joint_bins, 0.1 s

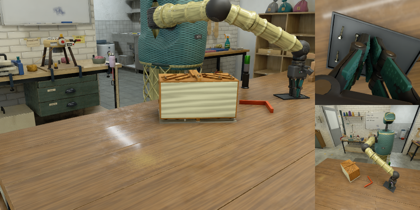R joints 95 5 63 78 101 66 94, 785 161 21, 1 -1 -100, -42 -91 0, 6. Torso joints 625. Base. Camera 1552 -1230 387, -79 54 -29, 56 83 -1

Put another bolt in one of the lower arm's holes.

129 128 128 129 128 128 128 12 128 128 128 128
